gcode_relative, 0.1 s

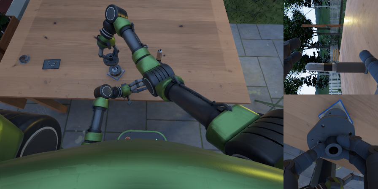R 562 200 179, -9 4 -100, 51 -86 -8, 16, tips 0 -15 143, 12 18 145, -12 18 145. L 415 -8 131, 33 -95 1, 8 2 -100, 95, tips 0 57 146, 12 -55 147, -12 -55 147. Base. Camera 90 4 825, 36 1 -93, 3 -100 0

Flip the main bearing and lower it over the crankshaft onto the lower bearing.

T1 G91 G1 X0.0 Y0.0 Z0.0 A-1.4 B-0.5 C0.0 S1.0
T2 G91 G1 X0.0 Y0.0 Z0.0 A0.0 B0.0 C0.0 S95.3
